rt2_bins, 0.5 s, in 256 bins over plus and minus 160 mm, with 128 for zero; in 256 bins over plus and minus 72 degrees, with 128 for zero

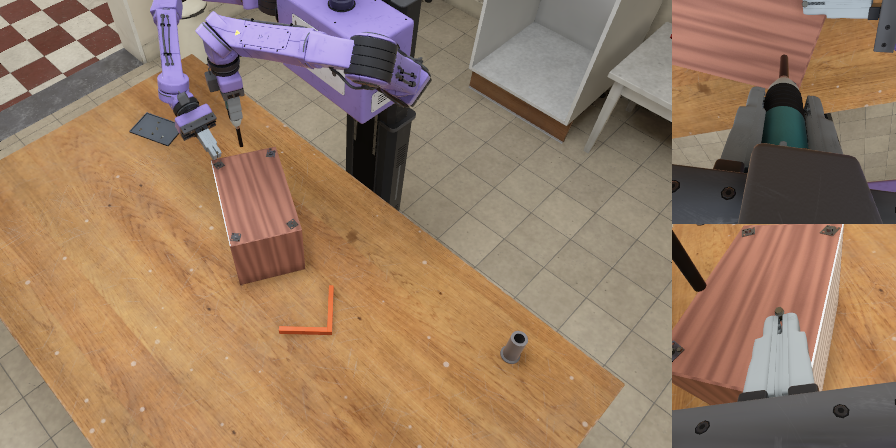R 460 -31 997, 9 91 -40, 99 -10 0, 2. L 410 15 1147, -1 1 -100, -35 -94 0, 31. Base. Camera 929 951 2122, -39 -44 -81, -74 67 0

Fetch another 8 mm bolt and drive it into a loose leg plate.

0 128 128 128 128 128 128 255 155 117 126 127 128 165 255 128 128 128
